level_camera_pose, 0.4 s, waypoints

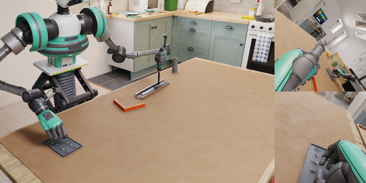R -313 635 929, 24 97 5, 66 -12 -74, 1, tips 18 35 106, 18 59 108, 6 43 74, -10 40 66, -22 39 60. L 93 439 1525, -84 0 -54, -54 -1 84, 0, tips 65 -95 79, 22 -51 85, 5 -48 85, -12 -45 83, -30 -56 82. Base. Camera 658, 0 41 91, 100 -1 0
R422659482524597505566488426001t500500500i500500500m500500500r500500500l500500500 L523610631416500446446499584000t500500500i500500500m500500500r500500500l500500500 B500500500

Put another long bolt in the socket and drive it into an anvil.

R422660483524597505566488426000r500500499l500500499 L524611631416499446446499584000t499500500i500500497m500500497r500500498
